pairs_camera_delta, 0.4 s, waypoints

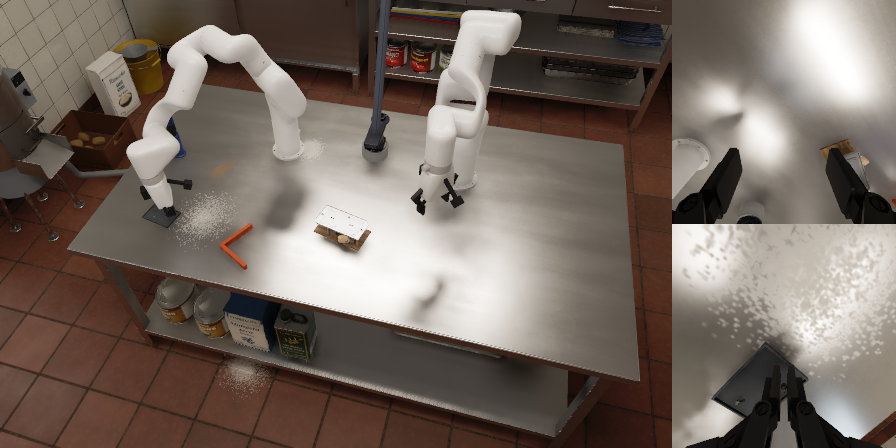R -571 -51 1850, 12 66 74, 28 70 -66, 6. L 288 -64 1605, 4 65 75, -83 44 -33, 84. Camera 2156, -4 -65 -76

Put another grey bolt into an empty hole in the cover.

R: position x=+146 y=-11 z=-61 rotation rx=+1.2 ry=+6.4 rz=-2.3 grip=-6 | L: position x=+0 y=+0 z=+0
